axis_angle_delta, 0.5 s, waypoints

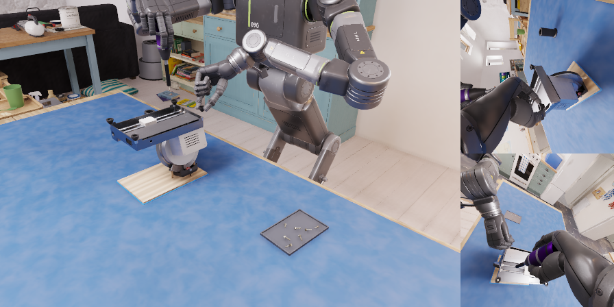R 465 -19 393, -5 1 -100, 33 94 0, 28, tips 16 27 125, 23 70 125, 6 70 125, -10 43 56, -22 42 51. L 420 78 227, 69 13 -71, -12 99 7, 7, tips 15 -30 124, 16 -60 126, 7 -45 64, -10 -42 57, -22 -42 52. Base. Camera 1058 834 621, -62 -62 -49, -71 70 0

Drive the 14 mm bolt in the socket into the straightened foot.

right position: 0.0 0.0 0.1; rotation: -0.93 0.33 -0.17 0.1; gripper: 1.3; thumb: 0.2 3.2 -1.2; index: -0.2 -1.7 -0.5; middle: 0.0 -1.6 -0.6; ring: 0.0 0.0 0.1; little: 0.0 0.0 0.0
left position: 0.1 0.0 -0.9; rotation: -0.98 -0.19 -0.03 1.3; gripper: 0.0; thumb: 0.1 -0.8 -0.2; index: 0.0 0.8 -0.2; ring: 0.0 0.0 0.0; little: 0.0 0.0 0.0
base: 0.0 0.0 0.0
